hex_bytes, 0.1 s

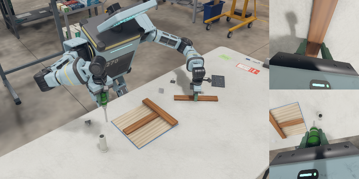R -193 790 964, 0 100 0, -79 0 -62, 31. L 375 1107 1353, 0 100 0, -9 0 -100, 46. Base. Camera 1122, -3 60 80, 100 4 0

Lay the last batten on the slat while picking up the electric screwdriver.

800800800800800800FEF800801780800800800ABE800800800
